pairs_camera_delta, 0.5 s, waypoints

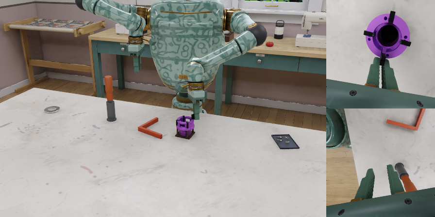R -120 -188 1591, 2 92 40, -21 40 -89, 27. L 144 35 1470, 4 97 23, -16 -22 96, 6. Base. Camera 705, -1 -92 -40

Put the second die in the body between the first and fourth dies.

R: position x=+0 y=+0 z=+0 | L: position x=+0 y=+4 z=-1 rotation rx=+8.8 ry=-0.8 rz=+1.6 grip=-6 | base forward=+0 left=+0 turn_left=+0.0
